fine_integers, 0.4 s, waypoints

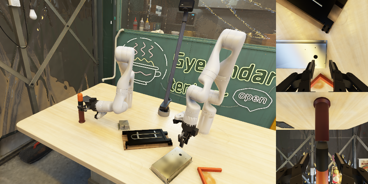R 443 -471 907, 0 -97 -26, 100 0 0, 66. L 397 231 866, 0 0 -100, -92 39 0, 38. Camera 1173 251 1484, -83 -36 -42, -43 90 8
44334,-47054,90716,14049,13976,-10720,6620,39703,23126,86646,17326,-26175,44,3850

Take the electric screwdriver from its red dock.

44335,-49226,90143,14046,13978,-10733,6619,39710,23113,86648,17324,-26176,39,3850
